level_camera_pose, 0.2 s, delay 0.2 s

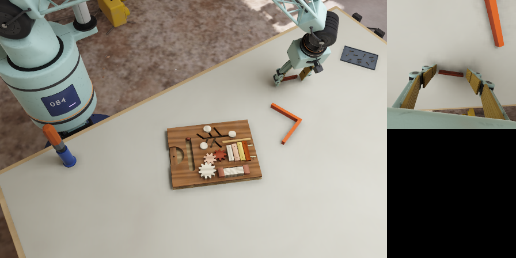R 387 1072 955, -6 97 25, -97 1 -26, 101. Base. Camera 1103, -1 83 55, 100 1 0
R597768489494597525403501474101 B500500500

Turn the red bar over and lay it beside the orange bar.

R597768489494597525403501474061
